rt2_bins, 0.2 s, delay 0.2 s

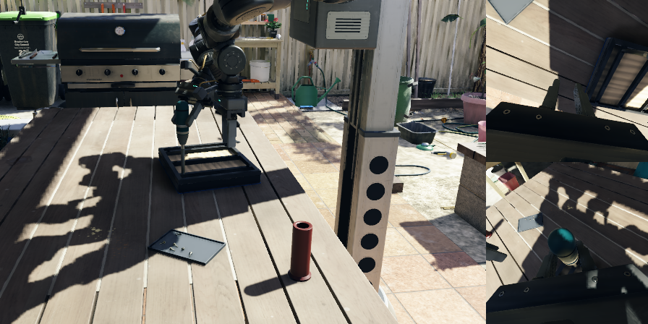R 490 155 202, 44 64 -63, 83 -55 1, 36. L 368 281 181, 0 0 -100, 25 -97 0, 28. Base. Camera 453 1439 543, -10 -93 -34, -99 10 2

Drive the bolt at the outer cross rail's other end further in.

0 128 128 129 128 128 130 254 128 128 128 128 128 128 189 128 128 128
